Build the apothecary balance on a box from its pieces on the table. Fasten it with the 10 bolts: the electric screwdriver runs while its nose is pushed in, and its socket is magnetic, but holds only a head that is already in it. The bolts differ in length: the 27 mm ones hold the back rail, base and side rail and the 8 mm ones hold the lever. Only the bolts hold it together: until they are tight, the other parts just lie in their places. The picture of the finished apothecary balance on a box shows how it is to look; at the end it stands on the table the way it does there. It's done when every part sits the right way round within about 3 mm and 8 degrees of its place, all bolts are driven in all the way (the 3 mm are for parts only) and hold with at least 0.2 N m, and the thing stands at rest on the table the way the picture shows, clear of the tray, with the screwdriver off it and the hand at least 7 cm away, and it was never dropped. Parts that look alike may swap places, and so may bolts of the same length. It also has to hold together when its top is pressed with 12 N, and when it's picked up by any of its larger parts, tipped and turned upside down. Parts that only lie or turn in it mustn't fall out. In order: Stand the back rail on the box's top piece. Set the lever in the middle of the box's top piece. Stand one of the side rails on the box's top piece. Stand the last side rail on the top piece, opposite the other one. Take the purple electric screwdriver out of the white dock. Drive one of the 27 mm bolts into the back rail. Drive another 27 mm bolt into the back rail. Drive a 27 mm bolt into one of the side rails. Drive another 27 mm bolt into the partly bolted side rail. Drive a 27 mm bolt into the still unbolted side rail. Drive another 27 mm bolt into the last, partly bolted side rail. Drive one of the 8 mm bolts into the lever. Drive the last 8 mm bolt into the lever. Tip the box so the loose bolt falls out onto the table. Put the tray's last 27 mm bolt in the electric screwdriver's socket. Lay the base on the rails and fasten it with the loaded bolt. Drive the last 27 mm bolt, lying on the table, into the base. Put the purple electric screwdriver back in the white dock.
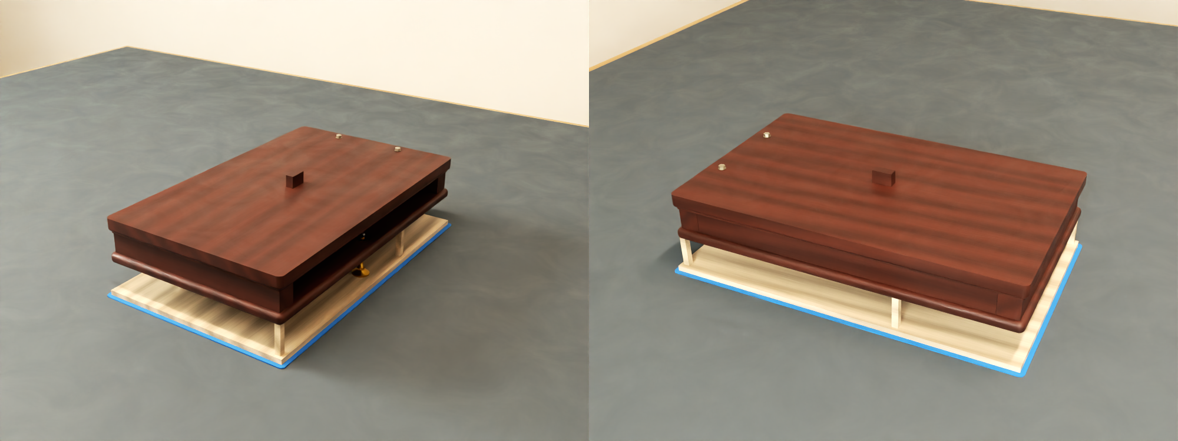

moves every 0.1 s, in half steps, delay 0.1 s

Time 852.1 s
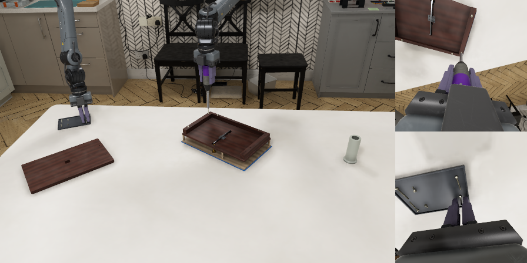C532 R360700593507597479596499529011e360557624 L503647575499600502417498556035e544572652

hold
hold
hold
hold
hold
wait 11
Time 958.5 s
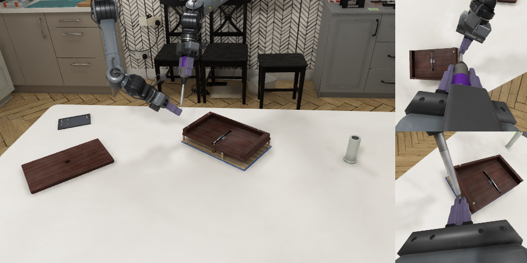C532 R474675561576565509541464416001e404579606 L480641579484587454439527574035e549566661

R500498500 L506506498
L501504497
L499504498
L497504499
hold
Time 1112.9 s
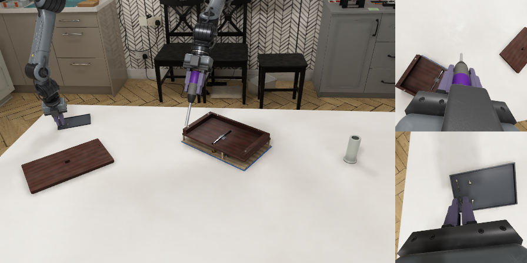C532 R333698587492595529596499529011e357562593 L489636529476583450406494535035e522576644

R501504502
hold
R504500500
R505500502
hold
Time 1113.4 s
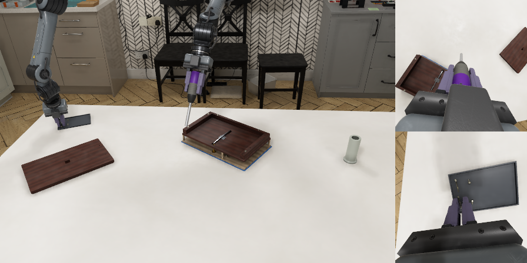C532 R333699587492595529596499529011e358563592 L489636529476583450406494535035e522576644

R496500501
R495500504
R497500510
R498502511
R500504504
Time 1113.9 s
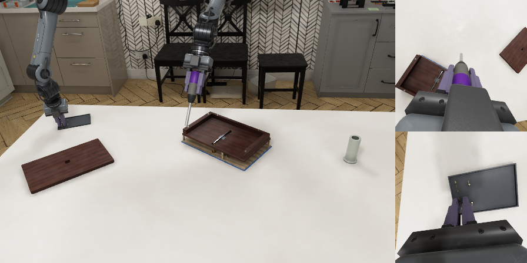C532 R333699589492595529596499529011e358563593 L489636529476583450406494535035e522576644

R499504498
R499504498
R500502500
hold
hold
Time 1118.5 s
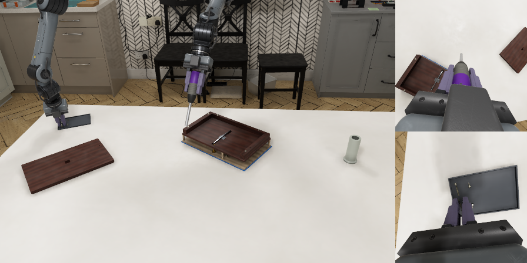C532 R333699589492595529596499529011e359563592 L489636529476583450406494535035e522576644

hold
hold
hold
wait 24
R502496499 L497498503502502499500
R502488499 L495496508
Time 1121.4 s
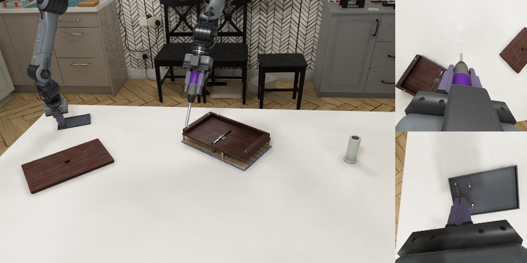C532 R333699589492595529596499529001e359563592 L489636529476583450406494535035e522576644

R506480500496500500500 L492496518504504500500
R516476498492498497500 L489496528509508501500
R539476496487494494500 L486494531509510501500
R560480489480492493500 L483494533511510500500
R575482490475490490500 L483494539511510500500
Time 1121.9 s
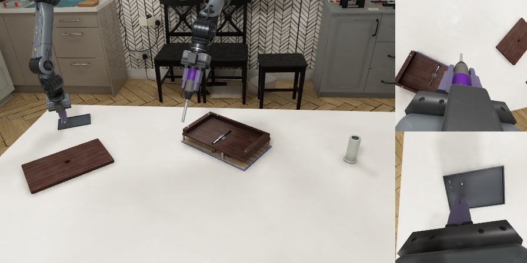C532 R339694588493598521595500532001e351557602 L486635535473586457409491540035e522575646

R588484489472488487500 L486494540511510500500
R592488488469488486500 L486496542511510500500
R593492490469488486500 L486494540511510500500
R593490490469488486500 L486494540511510500500
R594486487469488486500 L485496538511510500500
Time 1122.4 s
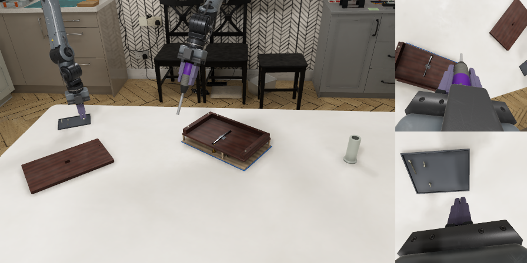C532 R364690585504600494591499542001e347550615 L482634547469590470413487548035e521574651

R592486483468488489500 L483496539513510499500
R592486483468488489500 L482496537513510499500
R593484485470486488500 L484496536511510500500
R595484491470486488500 L484496536511510500500
R596484493470488488500 L484496536511510500500
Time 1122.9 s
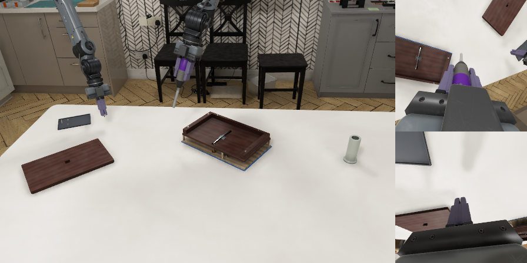C532 R389685581518593467585503553001e353551625 L478633557467593483418481554035e518572654

R596482493470488488500 L487496539511510500500
R593480490469488486500 L486494540511510500500
R593480490469488486500 L485494538511510500500
R594480489470488488500 L485494538511512502500
R597478490470488488500 L486496536513510501500
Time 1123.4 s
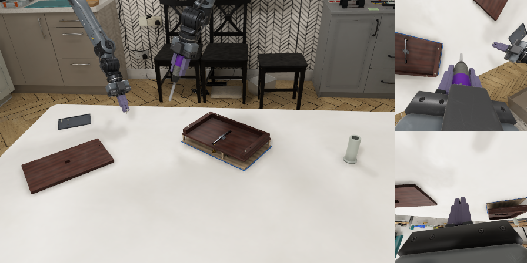C532 R416680578533577445579510561001e363557631 L474632568466594496424475560035e515570657

R593478490470488488500 L486498531511508500500
R587478487470488488500 L489500526508508499500
R578480491474490489500 L490506519506506500500
R565484496479492491500 L491510510
R546490497485494495500 L491512505
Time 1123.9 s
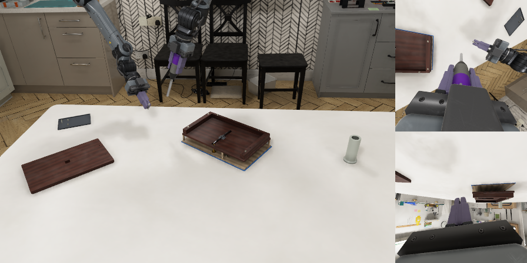C532 R440674575546556431574519565001e377564632 L470633575466594506428470563035e511568659

R531494497490496497500 L494512502
R514496497 L496508500500502500500
R502500499499500498500 L496506500
hold
R500500500 L500500500
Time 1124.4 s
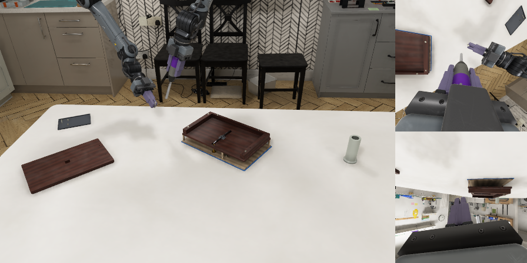C532 R445673575549550429573522565001e382566631 L469636576467594507428470563035e513569658

hold
hold
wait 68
L497500499500502500500
L494500500497506499500
L485496499493512498500
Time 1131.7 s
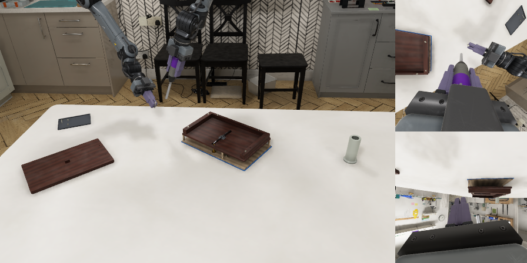C532 R445673575549550429573521565001e382566631 L469637576467594507429470564035e513569658

L481494501490518497500
L475494501489524498500
L472496500486528497500
L470496499486528497500
L472498500488526496500
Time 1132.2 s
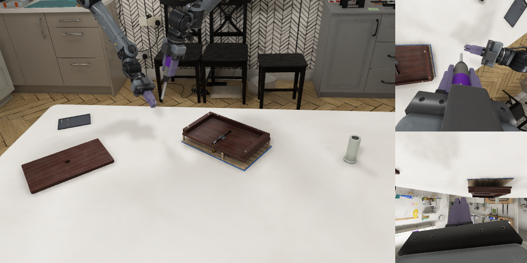C532 R445673575549550429573521565001e382566631 L463636576470595503442479578035e524573652

L475498501490522497500
L480498499490520497500
L485498499493516498500
L489498498496510500500
L491496499496506501500
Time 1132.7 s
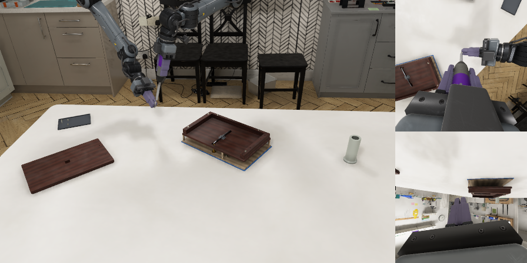C532 R445673575549550429573521565001e382566631 L457636576474597499459489590035e533577643

L495496498498504501500
hold
hold
hold
hold
hold
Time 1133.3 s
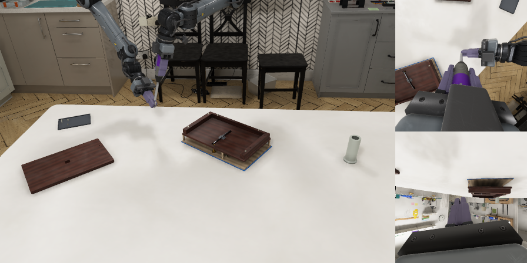C532 R445673575549550429573521565001e382566631 L455635576474596499462490592035e533577641

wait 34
L503504501
L505510502
L505510502
L503506503
L501504502
L498504501
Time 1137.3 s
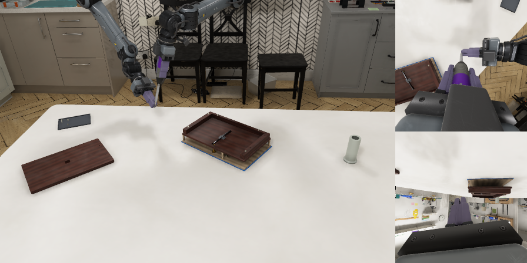C532 R445673575549550429573521565001e382566631 L456638576473596499462490592035e534577642

L498504501
hold
L500500500
L497500499
L499500498499500498500
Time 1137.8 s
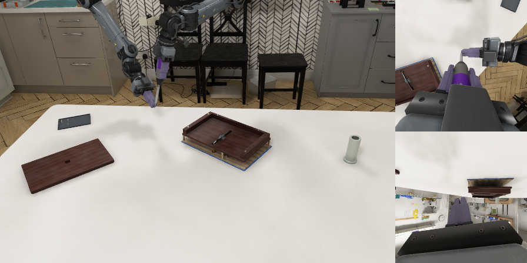C532 R445673575549550429573521565001e382566631 L456639576473596499462490592035e534577641

L501498497
hold
L501500502
hold
hold
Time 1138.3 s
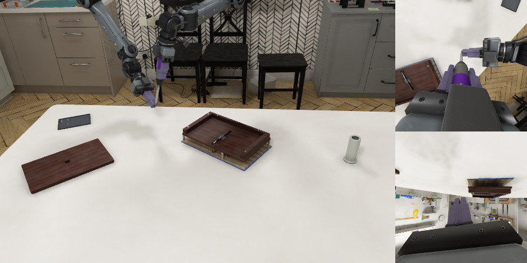C532 R445673575549550429573521565001e382566631 L456639576474596499462491592035e534577640

R500498500
hold
hold
hold
hold
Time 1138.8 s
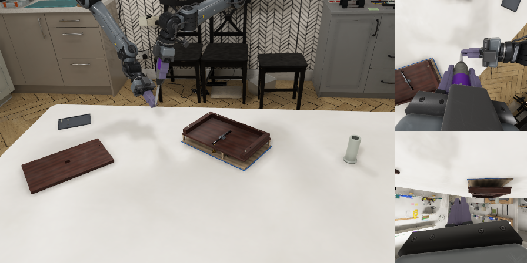C532 R445673575549550429573521565001e382566631 L456639576474596499462491592035e534577641

hold
hold
hold
hold
hold
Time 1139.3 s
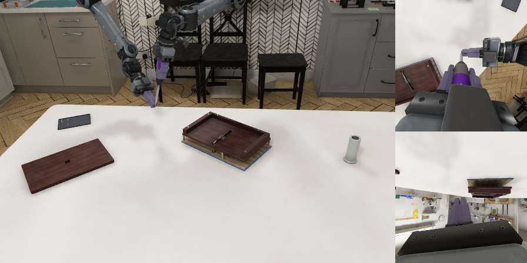C532 R445673575549550429573521565001e382566631 L456639576474596499462491592035e534577640

hold
hold
hold
hold
hold
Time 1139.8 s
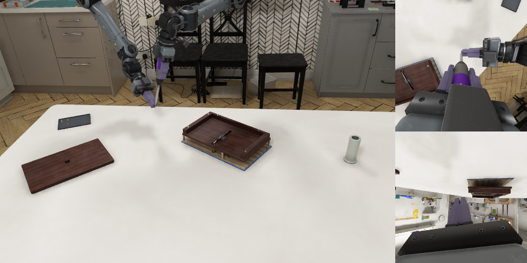C532 R445673575549550429573521565001e382566631 L456639576474597498462491592035e535577640

hold
hold
hold
hold
hold
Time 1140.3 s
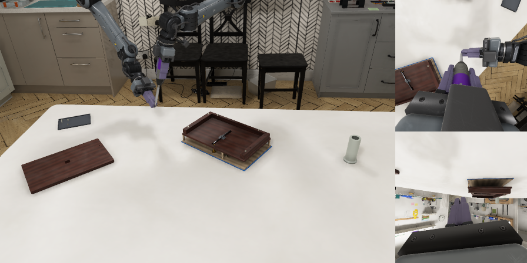C532 R445673575549550429573521565001e382566631 L456639576474596499462491592035e535577640

hold
hold
hold
hold
hold
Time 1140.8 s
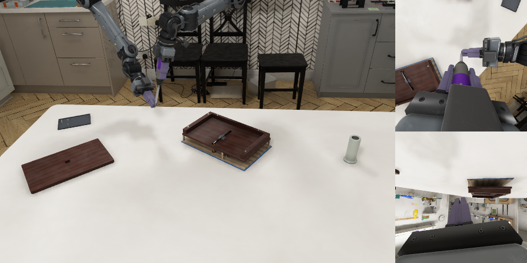C532 R445673575549550429573521565001e382566631 L456639576474596499462491592035e534577641

hold
hold
hold
hold
hold
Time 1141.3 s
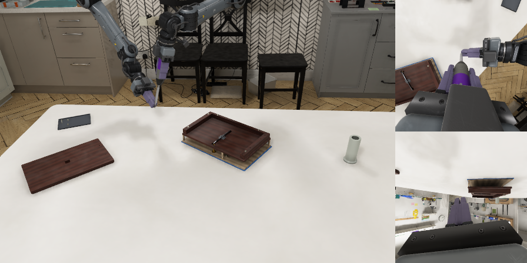C532 R445673575549550429573521565001e382566631 L456639576474596499462491592035e534577641

hold
hold
hold
hold
hold
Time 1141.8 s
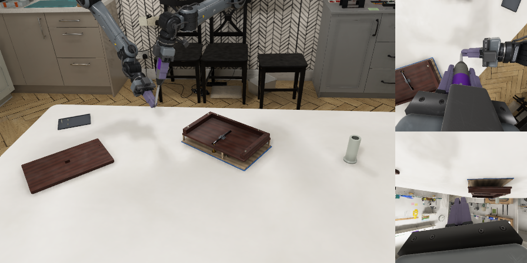C532 R445673575549550429573521565001e382566631 L456639576474596499462491592035e535577640

hold
hold
hold
hold
hold
